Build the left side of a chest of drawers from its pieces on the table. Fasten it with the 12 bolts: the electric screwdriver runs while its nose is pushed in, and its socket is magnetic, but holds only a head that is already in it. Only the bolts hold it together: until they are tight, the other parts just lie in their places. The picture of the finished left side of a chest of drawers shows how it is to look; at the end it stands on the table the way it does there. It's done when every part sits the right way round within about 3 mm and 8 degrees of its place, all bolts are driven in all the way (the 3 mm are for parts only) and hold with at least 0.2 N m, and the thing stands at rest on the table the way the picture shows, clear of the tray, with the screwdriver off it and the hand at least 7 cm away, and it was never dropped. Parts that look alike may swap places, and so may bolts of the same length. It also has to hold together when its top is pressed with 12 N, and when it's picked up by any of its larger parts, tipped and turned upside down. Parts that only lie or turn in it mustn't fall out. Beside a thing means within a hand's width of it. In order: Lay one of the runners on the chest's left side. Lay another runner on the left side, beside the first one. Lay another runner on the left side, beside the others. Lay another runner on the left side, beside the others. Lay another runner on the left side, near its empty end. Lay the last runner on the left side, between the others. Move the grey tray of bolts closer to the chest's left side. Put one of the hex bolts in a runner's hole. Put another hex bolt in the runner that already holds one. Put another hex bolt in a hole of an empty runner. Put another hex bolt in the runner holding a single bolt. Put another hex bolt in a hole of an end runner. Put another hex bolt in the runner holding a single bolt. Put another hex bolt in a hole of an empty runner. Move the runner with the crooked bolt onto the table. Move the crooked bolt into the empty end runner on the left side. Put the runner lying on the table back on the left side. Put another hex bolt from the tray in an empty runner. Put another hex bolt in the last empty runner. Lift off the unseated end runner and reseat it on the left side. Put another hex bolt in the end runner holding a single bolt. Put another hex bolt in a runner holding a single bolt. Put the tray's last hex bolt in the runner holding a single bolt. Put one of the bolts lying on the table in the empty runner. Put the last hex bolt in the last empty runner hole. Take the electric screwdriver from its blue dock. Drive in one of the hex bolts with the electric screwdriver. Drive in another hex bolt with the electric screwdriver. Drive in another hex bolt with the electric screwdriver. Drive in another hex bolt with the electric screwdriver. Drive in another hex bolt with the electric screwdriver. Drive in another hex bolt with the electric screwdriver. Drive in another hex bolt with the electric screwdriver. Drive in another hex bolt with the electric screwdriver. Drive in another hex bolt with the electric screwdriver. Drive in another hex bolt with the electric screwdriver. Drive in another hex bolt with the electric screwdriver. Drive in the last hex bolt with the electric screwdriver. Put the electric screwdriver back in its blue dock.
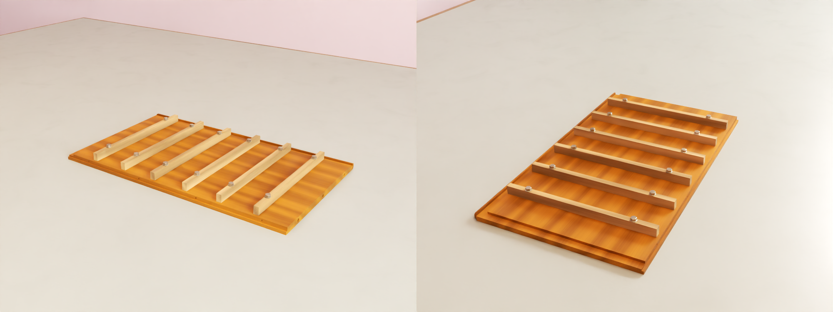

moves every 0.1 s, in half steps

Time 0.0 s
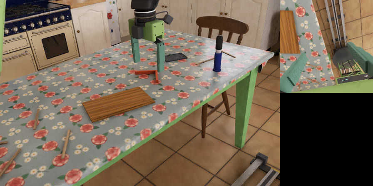C530 R500584435499600499566500424104e450456354

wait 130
B499500501
B497500504
B494500506
B493500508
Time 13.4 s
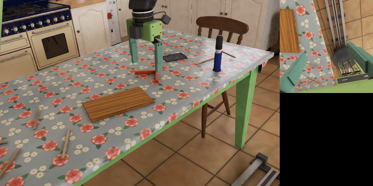C530 R499584436499600499566500425104e449456354

B492500509
B491500510
B490500511
B490500511
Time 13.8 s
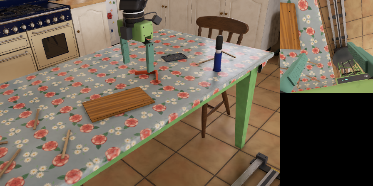C530 R491584436499600499568500427104e444456352

B490501510
B491501509
B493500508
B495500506
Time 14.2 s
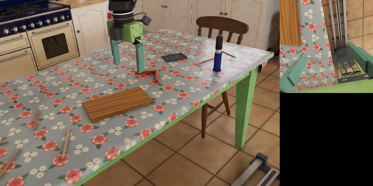C530 R483584436499600499570500429104e439456351

B496500504
hold
hold
hold
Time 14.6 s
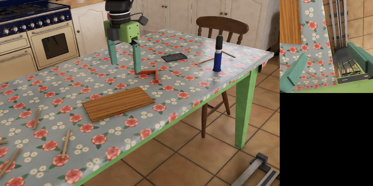C530 R482584436499600499571500429104e438456351

hold
hold
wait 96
R500494500
R500478500e500478500
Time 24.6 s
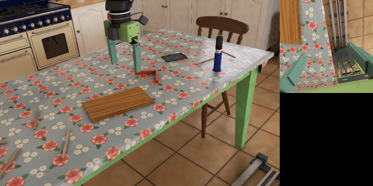C530 R482583436499600499571500429104e438456350

R500462500e500460502
R500452500e503446504
R500454500e500448502
R500456500e500454502
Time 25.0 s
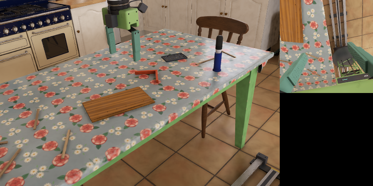C530 R482573436499600499571500429104e438447350

R500470500e500466502
R500488500
hold
hold
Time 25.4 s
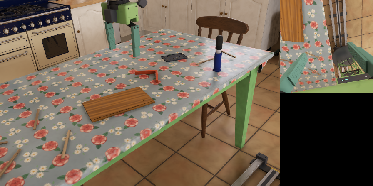C530 R482571436499600499571500429104e438443351

hold
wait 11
B499501501
B492501509
B479501523
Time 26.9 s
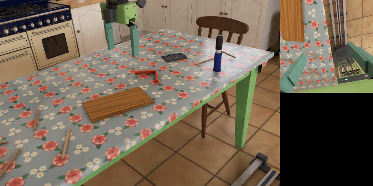C530 R481570436499600499571500430104e436443350

B464503539
B452505552
B445507560
B445510561
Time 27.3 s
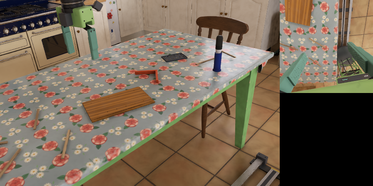C530 R443570433499600499581500441104e412443343

B449512557
B458512548
B470510535
B485505519
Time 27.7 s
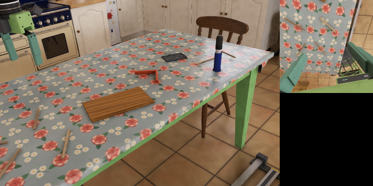C530 R406570428500600499588500452104e386443334

hold
hold
hold
hold
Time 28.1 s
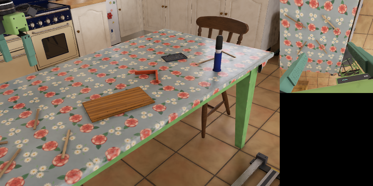C530 R401571428500600499589500454104e385443333

hold
hold
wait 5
R500500500500500500460
R502508500498498500460
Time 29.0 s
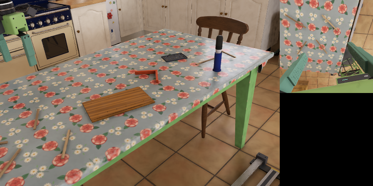C530 R401570428499600499589500454098e385443333

R506522501494496501460
R511544502488492502460
R515566504482488503460
R521584505477484506460
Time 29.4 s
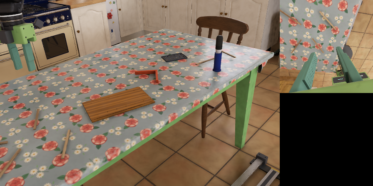C530 R404581428498599489592497461040e387447342

R527596504473482506471
R529600504470480505500
R525602502468480505500
R523606502468480505500
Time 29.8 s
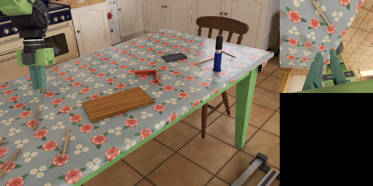C530 R409600429497595469596495473018e393461365

R521608503471480507500
R520608501471478507500
R522606499470478505500
R522606499470480505500
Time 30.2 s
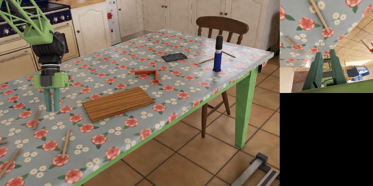C530 R414626429500584446600495492018e398480387

R520606501470480505500
R521598503472482504500
R518586501476484504500
R516564499482486503500
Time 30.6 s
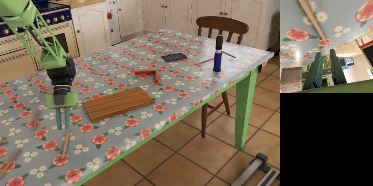C530 R418645429504573431600499505018e401502406

R511544502488490502500
R504522501
R502508500498498500500
hold
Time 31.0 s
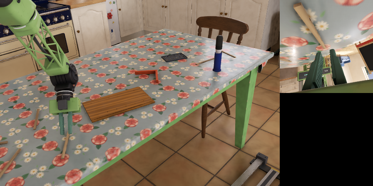C530 R419650430506570428600500509018e402510410

hold
R500500500
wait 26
R500504500
R498510500
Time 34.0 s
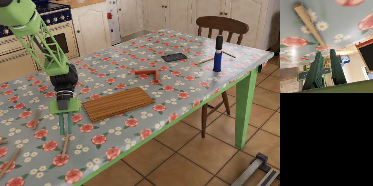C530 R419650430506570429600500509018e402510411

R494520499
R489532496
R489538494
R491532495
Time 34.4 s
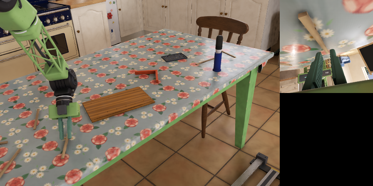C530 R417656429506569428600500509018e401514413

R496522499
R498516498
R500512498
R500506500
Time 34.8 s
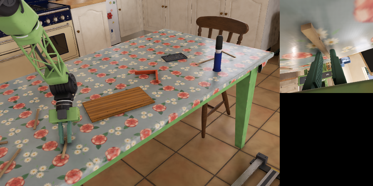C530 R417660429506570428600500509018e401516415

R500504500
hold
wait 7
R500502500500500500491
R500502500500500500491
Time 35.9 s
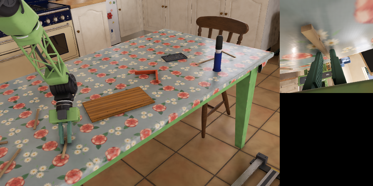C530 R417660429506569428600500509011e401516415

R500502500500500500491
R500502500500500500495
R500502500500500500495
hold
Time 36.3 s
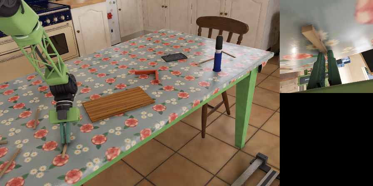C530 R417660429506569428600500509008e401517415

hold
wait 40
R500500500
R500496500
R498490500
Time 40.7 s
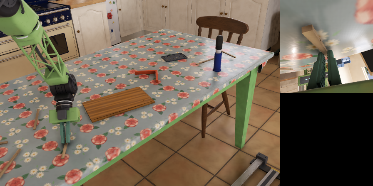C530 R417660429506569428600500509008e401516415

R500480502502500500500
R505470503504502497500
R513462506509506494500
R520460511515510494500
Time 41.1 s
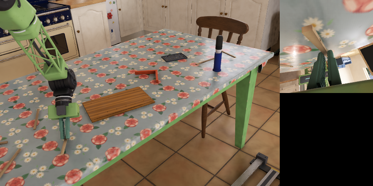C530 R418654429507572431600497507008e401511411

R527464516523514490500
R532468521526516486500
R534472523528516485500
R536472523530518485500
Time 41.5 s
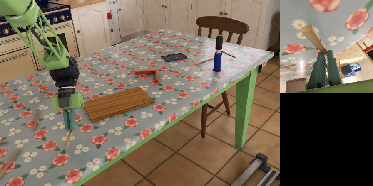C530 R424647433506582444599489495008e404500403

R536474523530518485500
R534480523530518483500
R536484523530518483500
R538484522530518485500
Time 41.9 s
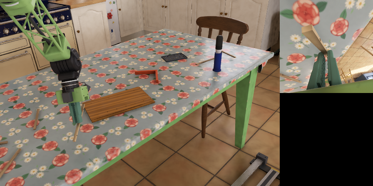C530 R432643438510592462595480478008e407491395

R538486522530518485500
R536490525530518485500
R536488525530518485500
R539486526530518483500
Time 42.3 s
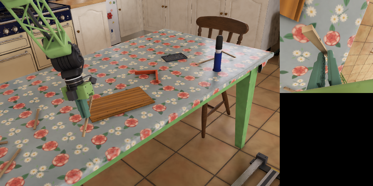C530 R440640443517597481589477460008e409485389

R539488526530518483500
R536488525530518485500
R536488525530518485500
R536492523530518483500
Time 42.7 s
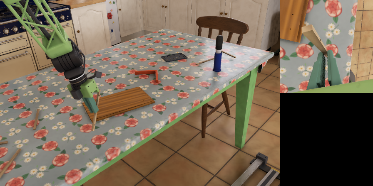C530 R448637448526596499579478444008e411482386

R536494521528516483500
R533494517526514486500
R529494516524514488500
R527496518522514488500
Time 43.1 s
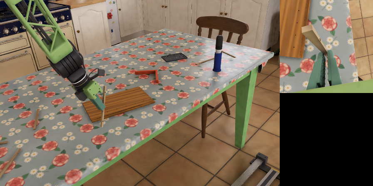C530 R455636452537592514570482431008e411481384

R529496518520514489500
R529500518520514489500
R529500516522514488500
R529504516522514488500
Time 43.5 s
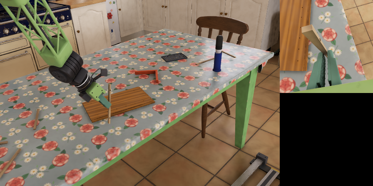C530 R461636456546586523561488422008e413482386

R531506517522514486500
R534508521524514486500
R530512524524514488500
R527516518521512491500
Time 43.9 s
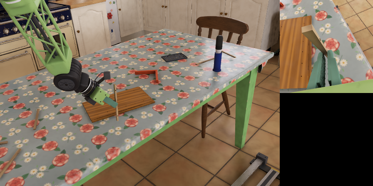C530 R467637459555578531554496416008e414487390

R518522513513508492500
R509522507507504495500
R503518504504502497500
R500514500
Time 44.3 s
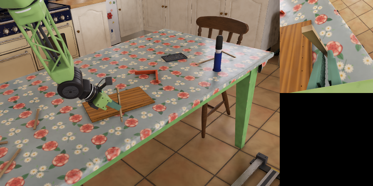C530 R470642462560572535549501413008e416492394

R500506500
R500504500
hold
hold
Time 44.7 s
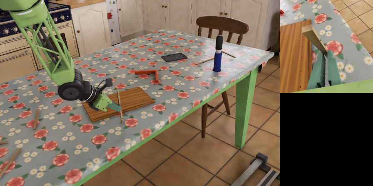C530 R470643462560572535549501413008e416493395

hold
R498500500
hold
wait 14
R500500500500500500522
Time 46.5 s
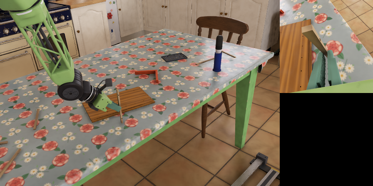C530 R470643462560572535549501413008e416493395

hold
hold
hold
hold
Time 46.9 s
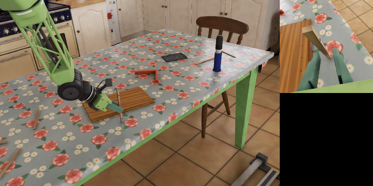C530 R470643462560572535549501413030e416493395

R500500500500504500500
R500500500500508500500
R500500500500516500500
R502500498500524500500
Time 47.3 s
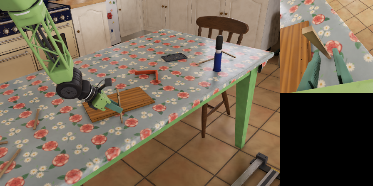C530 R470643462563572529541501409030e414494395

R500502498500530500500
R500502498500536500500
R500502500500538500500
R500500500500538500500
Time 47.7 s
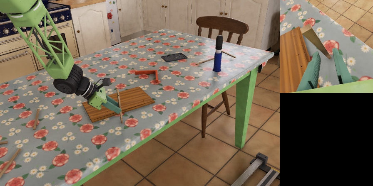C530 R470644461568572513516502401030e411497399

R502498498500538498500
R500500498500540498500
R500502500500540500500
R500500500500538500500
